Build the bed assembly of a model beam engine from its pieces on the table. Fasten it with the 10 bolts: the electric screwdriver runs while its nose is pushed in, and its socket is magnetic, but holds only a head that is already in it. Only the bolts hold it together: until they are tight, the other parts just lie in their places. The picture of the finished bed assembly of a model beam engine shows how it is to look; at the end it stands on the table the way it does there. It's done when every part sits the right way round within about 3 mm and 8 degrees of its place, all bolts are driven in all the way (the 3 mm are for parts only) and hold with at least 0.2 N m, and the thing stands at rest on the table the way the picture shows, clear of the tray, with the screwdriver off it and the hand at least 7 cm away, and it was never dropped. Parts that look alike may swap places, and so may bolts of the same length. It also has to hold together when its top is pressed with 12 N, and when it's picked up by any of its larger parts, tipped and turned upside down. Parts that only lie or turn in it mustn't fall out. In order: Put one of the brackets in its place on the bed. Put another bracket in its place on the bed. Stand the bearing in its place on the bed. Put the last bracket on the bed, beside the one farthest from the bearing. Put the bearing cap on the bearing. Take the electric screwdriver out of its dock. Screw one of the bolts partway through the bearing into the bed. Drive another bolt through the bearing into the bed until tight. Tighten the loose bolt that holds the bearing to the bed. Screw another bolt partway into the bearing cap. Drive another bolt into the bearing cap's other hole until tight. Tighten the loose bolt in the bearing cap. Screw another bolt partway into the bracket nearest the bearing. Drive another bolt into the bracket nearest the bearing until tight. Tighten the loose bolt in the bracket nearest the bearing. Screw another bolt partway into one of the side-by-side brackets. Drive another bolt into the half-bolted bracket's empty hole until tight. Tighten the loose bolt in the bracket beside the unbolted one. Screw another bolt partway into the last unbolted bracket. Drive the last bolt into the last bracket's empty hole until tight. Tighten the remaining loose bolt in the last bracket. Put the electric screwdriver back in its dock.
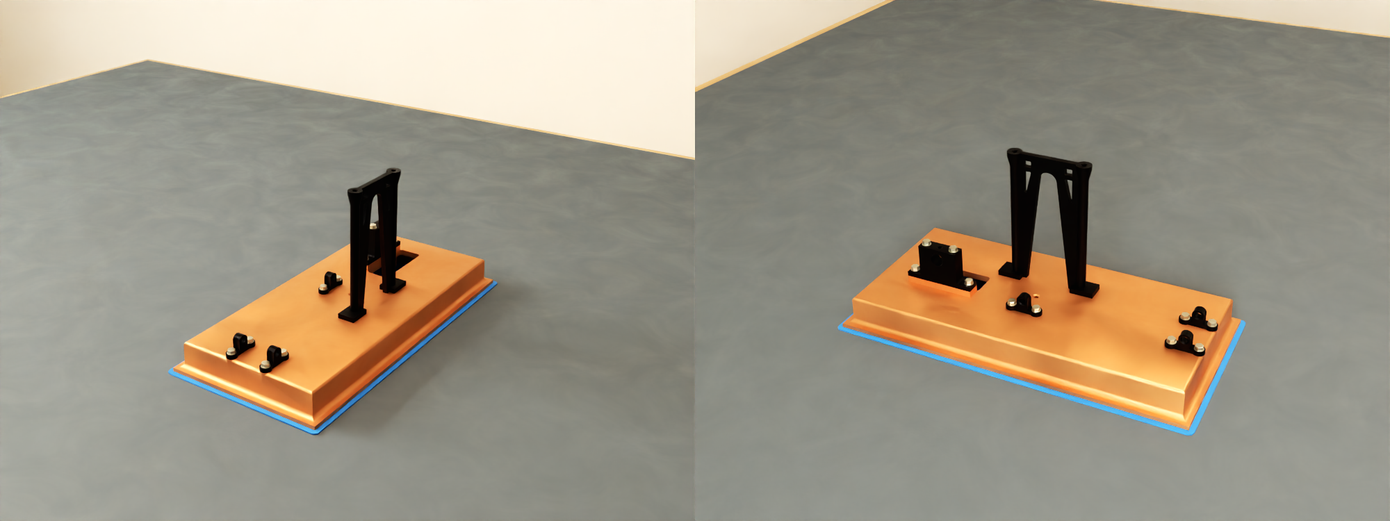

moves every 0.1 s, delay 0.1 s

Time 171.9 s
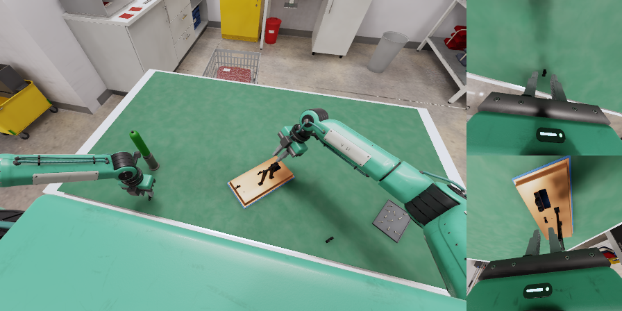C555 R542655361451587495533513407018e623605284 L412681332500600500600500492027e351570290

R485466471496519528500
R484468470495519527505
R483468465494518527500
R482469461493517526497
R484479460493515522500
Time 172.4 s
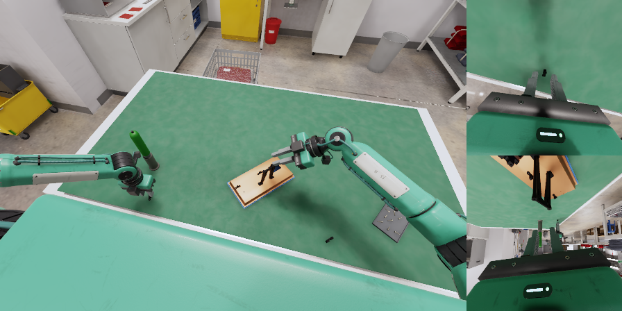C555 R534637345417555511495512401023e633614260 L412681332500600500600500492027e351571290

R486490463494512518500
R489499470496508513500
R492502478498504508500
R496502488499501504500
hold
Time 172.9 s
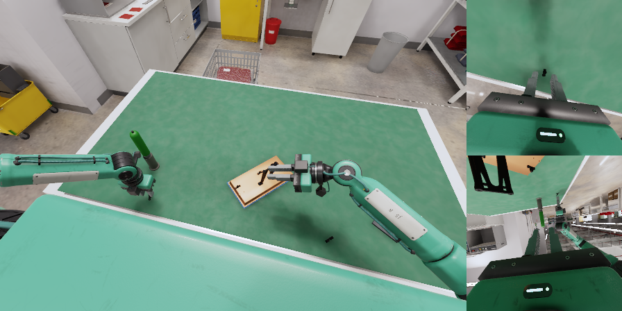C555 R528634331409536521478501403020e634619245 L412681333500600500600500492027e351571291

hold
R500499499500500500500
hold
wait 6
L500500498500500500495
L500503497
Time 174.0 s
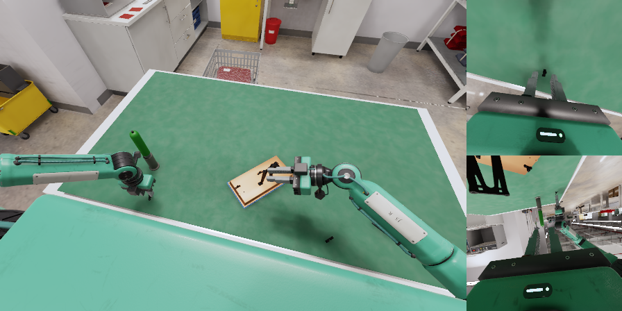C555 R528634330409536521478500403020e634619245 L412681333500600500600500492027e351571291

L501506496500500500495
L501508497
L500508498
L500507499
L500504499
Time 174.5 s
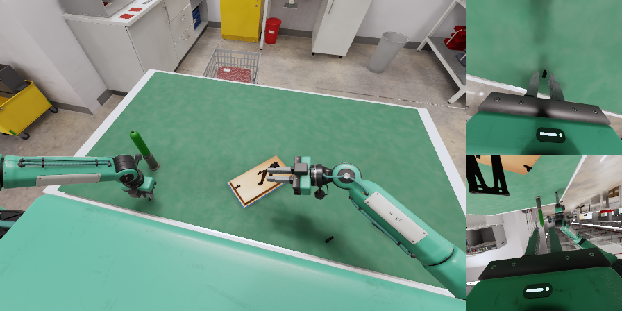C555 R528634330409536521478500403020e634619245 L412685332500600500600500492021e351573291

hold
hold
L500499499500499500479
hold
hold
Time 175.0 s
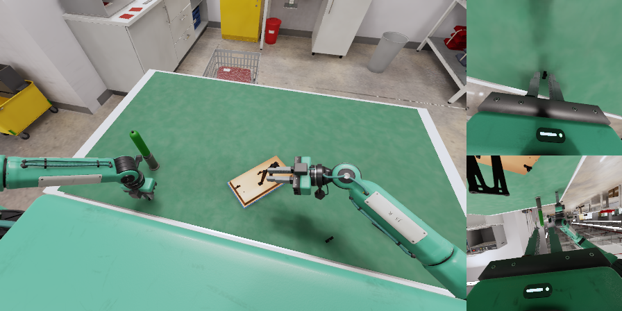C555 R528634330409536521478500403020e634619245 L412686332500600500600500493008e352573292

hold
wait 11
L501492499
L501481499
L510470499500505497500
L525464500499511493500
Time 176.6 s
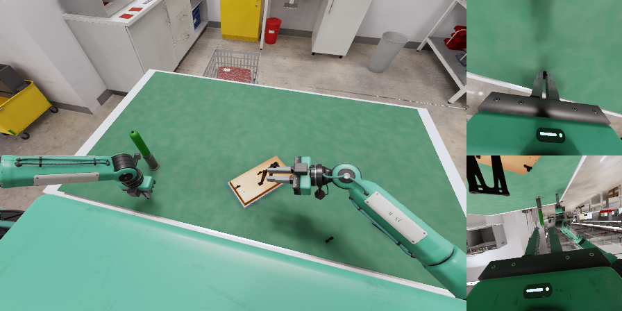C555 R528634330409536521478500403020e634619245 L413680332502600500600498491008e350570290

L538466500498518489500
R501500499 L547473501497522486500
L550479501498525484500
L550482501500526482500
L547484500502525481500
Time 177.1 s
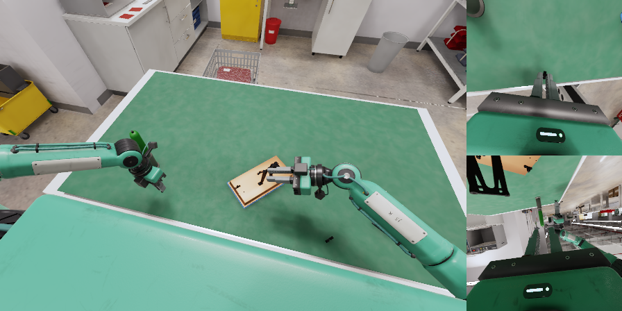C555 R528634330409536521478500403020e634619244 L436666333524597492585475454008e352571294

L544485499504524480500
R499500499 L543486498505524479500
R497501499 L543487498506523479500e508509512
R493502500 L543486498508522478500
R491503500 L539485498510521478500
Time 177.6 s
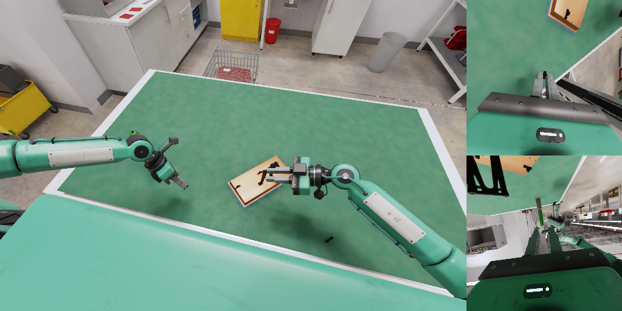C555 R526635330409536521478500403020e633619245 L458659333552584484546457422008e356575299

R489503501 L540483498512520477500
R489503501 L541483499513519477500
R489504502 L542483501514517477500
R489505502 L543483502515516477500
R489504502 L545481501516514477500
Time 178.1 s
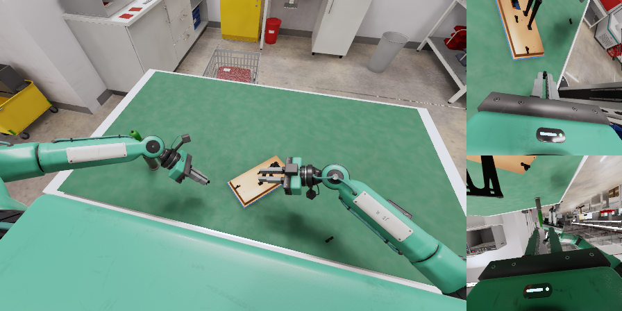C555 R520637331409536521478500403020e630622248 L480651333576561480500469405008e361585302

R489503502 L546480500517512477500
R490502502 L546481501516509479500e521530506
R491502502 L543483502514506482500
R493502501 L536486502510504487500
R495502500 L527490499507503491500
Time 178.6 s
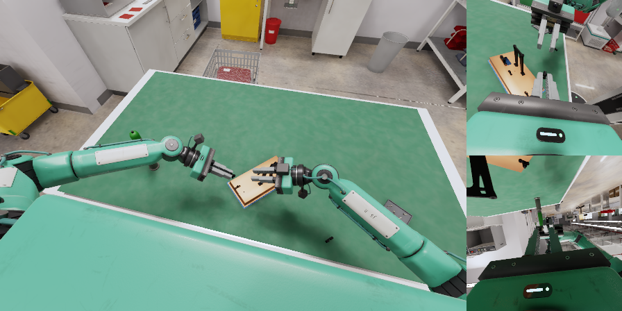C555 R515639333409536521478500403020e626624251 L502642335590538479479497402008e371600305

R497500500 L515494499
L507497499502500498500
hold
hold
hold
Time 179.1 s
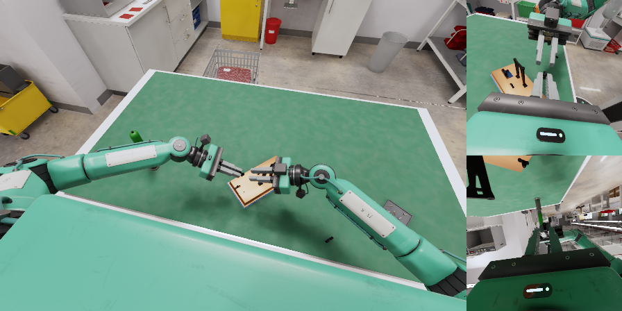C555 R514640333409536521478500403020e626625251 L506641335591535480478502403008e374603306

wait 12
R499500499
R497501499501501501503
R493503500501502501500
R491503500501503500495
R491503500501502500500
